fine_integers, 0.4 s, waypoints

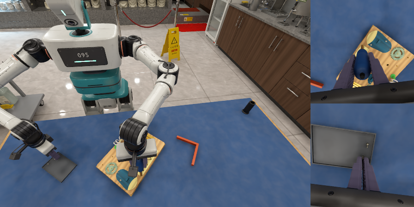R 432 -226 16, 0 0 -100, -60 -80 0, 4. L 593 218 176, 0 0 -100, 2 -100 0, 32. Base. Camera 801 238 768, -67 12 -73, 15 99 2
43179,-22566,1557,29796,-9893,69,398,59342,21788,17613,-31392,-293,-6,3207,0,0,0

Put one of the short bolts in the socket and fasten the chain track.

43228,-22608,1458,29787,-9900,55,0,59341,21791,17213,-31417,-278,-22,2259,-5,0,-3
